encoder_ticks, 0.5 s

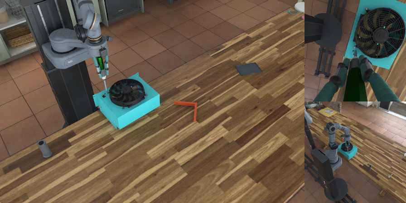R joints -43 56 -5 132 -17 61 1, 387 56 286, 0 -1 -100, 50 87 -1, 28. Torso joints 789. Base. Camera 1435 -365 1205, -57 39 -72, 60 80 -4
1558,2687,1994,3553,1857,2745,2059,28,789,0,0,2048

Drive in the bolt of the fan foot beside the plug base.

1546,2706,1997,3557,1867,2734,2154,1,789,0,0,2048
